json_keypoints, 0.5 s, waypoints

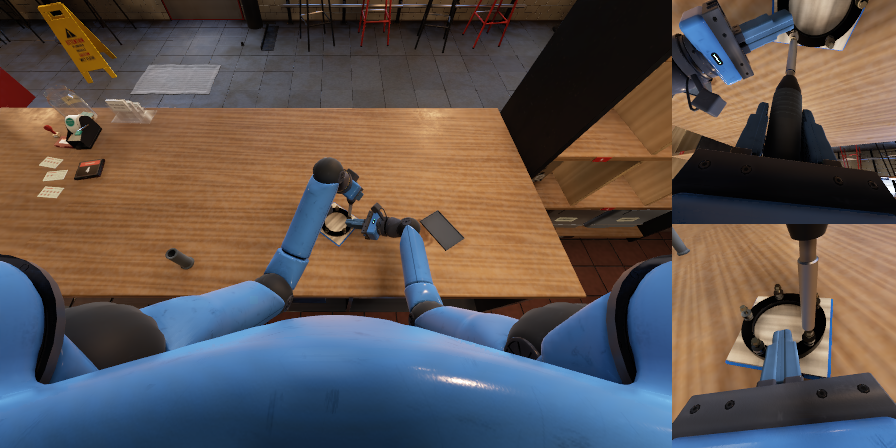R 527 -52 37, 33 83 -44, 93 -36 1, 0. L 564 -59 186, 36 -35 -86, 69 72 0, 38. Base. Head 0 62. Camera 93 0 846, 47 0 -88, 0 -100 0
{"right": {"points": [487.2, -152.0, 90.1, 517.4, -48.4, 36.8, 536.0, -55.6, 36.9]}, "left": {"points": [520.6, -17.4, 289.8, 584.4, -37.9, 186.1, 544.1, -80.0, 186.0]}, "base": [0.0, 0.0, 0.000], "head": [0.001, 1.083]}

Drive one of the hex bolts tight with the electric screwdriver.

{"right": {"points": [487.5, -152.1, 85.4, 517.1, -48.9, 30.8, 535.7, -56.2, 30.9]}, "left": {"points": [522.8, -16.4, 279.5, 582.0, -42.6, 175.9, 550.6, -75.3, 176.2]}, "base": [0.0, 0.3, 0.000], "head": [0.002, 1.085]}
